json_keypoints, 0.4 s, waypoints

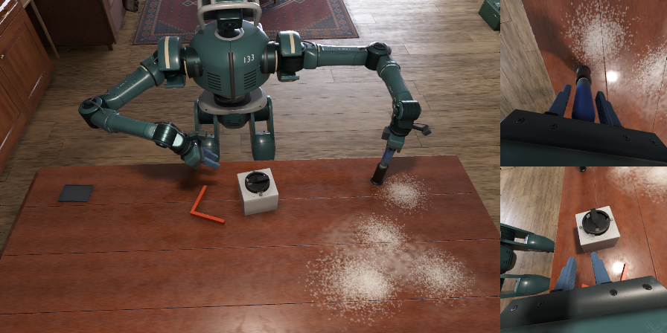R 393 -78 198, -10 66 -75, 99 14 0, 29. L 376 543 155, 0 0 -100, 90 -44 0, 46. Base. Camera 1198 -12 1121, -64 4 -77, 8 100 -1
{"right": {"points": [405.0, -156.8, 287.7, 369.3, -81.6, 197.9, 417.5, -74.6, 197.8]}, "left": {"points": [376.7, 543.7, 275.2, 406.0, 528.6, 155.1, 346.4, 558.0, 155.3]}, "base": [0.0, 0.0, 0.000]}

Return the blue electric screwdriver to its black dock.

{"right": {"points": [405.8, -157.0, 287.8, 359.4, -83.3, 198.0, 429.1, -73.3, 197.8]}, "left": {"points": [376.2, 543.1, 319.9, 405.7, 528.0, 199.9, 346.1, 557.3, 199.9]}, "base": [0.0, -0.1, 0.000]}
